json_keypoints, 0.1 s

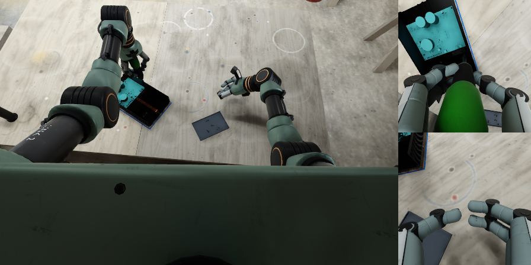R 600 -92 94, 32 60 -73, 79 -59 -14, 8, tips 0 -13 129, 12 12 130, -12 12 131. L 637 259 175, 0 2 -100, 57 -82 -2, 20, tips 0 20 145, 12 -16 146, -12 -18 146. Base. Camera 112 1 830, 36 0 -93, 1 -100 0
{"right": {"points": [561.4, -164.4, 181.5, 588.8, -83.7, 95.9, 611.2, -100.4, 91.9], "thumb": [0.0, -13.0, 129.0], "index": [11.5, 12.5, 130.4], "middle": [-11.5, 12.2, 130.8]}, "left": {"points": [636.8, 257.0, 295.3, 647.9, 243.0, 174.9, 625.3, 275.9, 175.7], "thumb": [0.0, 19.5, 144.8], "index": [11.5, -16.5, 146.0], "middle": [-11.5, -18.5, 145.6]}, "base": [0.0, 0.0, 0.000]}

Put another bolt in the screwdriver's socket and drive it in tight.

{"right": {"points": [561.2, -164.2, 181.7, 588.5, -83.5, 96.0, 611.1, -100.4, 92.1], "thumb": [0.0, -13.2, 129.0], "index": [11.5, 12.6, 130.3], "middle": [-11.5, 12.3, 130.7]}, "left": {"points": [636.2, 257.1, 294.3, 643.1, 249.3, 174.0, 628.9, 270.1, 174.5], "thumb": [0.0, -9.9, 130.5], "index": [11.5, 7.6, 135.0], "middle": [-11.5, 8.5, 132.6]}, "base": [0.0, -0.1, 0.000]}
